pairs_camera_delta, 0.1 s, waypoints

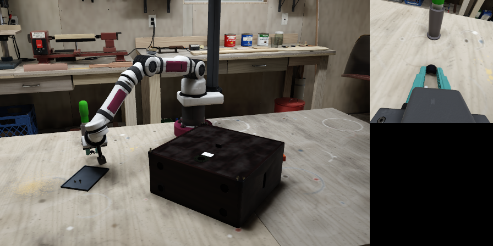R -346 106 1241, -30 37 88, 92 -14 37, 23. Camera 553, 0 -94 -34

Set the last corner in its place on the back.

position x=+5 y=-43 z=-24 rotation rx=-0.5 ry=+0.3 rz=-0.1 grip=-23
